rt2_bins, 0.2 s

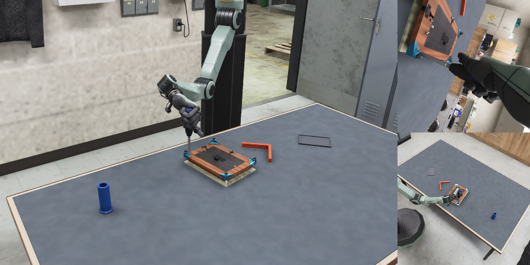R 796 -245 182, 90 -21 -38, 20 98 -7, 0, tips 81 114 94, 28 40 87, 7 36 71, -16 37 60. Base. Camera 2132 -265 836, -90 5 -44, 5 100 1

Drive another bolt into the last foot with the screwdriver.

0 128 128 128 128 128 128 255 128 128 128 128 128 128 128 128 128 128 128 128 128 128 128
